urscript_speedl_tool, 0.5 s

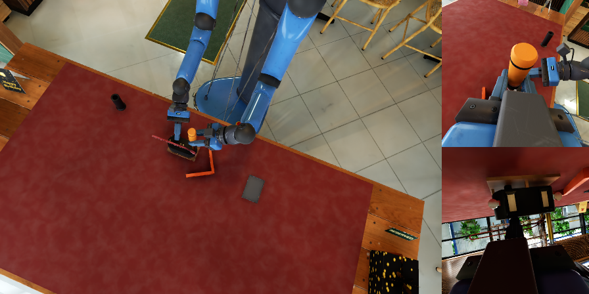R -121 1064 385, -8 49 -87, 100 1 -9, 0. L -43 938 335, -85 52 8, 10 1 100, 32. Base. Camera 1154, 7 95 31, 100 -7 0

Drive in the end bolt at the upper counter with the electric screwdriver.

speedl(in_tool([0.000, 0.000, 0.000, 0.00, 0.00, 0.00]), a=5) # right
rq_move(254) # right
speedl(in_tool([0.000, 0.000, 0.000, 0.00, 0.00, 0.00]), a=5) # left
rq_move(255) # left
set_base([0.000, 0.000, 0.000])
